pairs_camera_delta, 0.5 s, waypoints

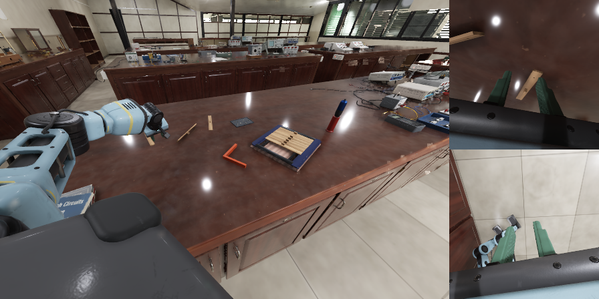R 455 431 64, 0 79 62, 53 53 -66, 31. L -366 -69 822, -27 41 87, -78 43 -44, 42. Base. Head 38 39. Camera 533, 0 -78 -62

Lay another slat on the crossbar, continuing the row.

L: position x=-67 y=-10 z=+34 rotation rx=+1.8 ry=-0.9 rz=+7.0 | head pan=-0.1 tilt=+0.0
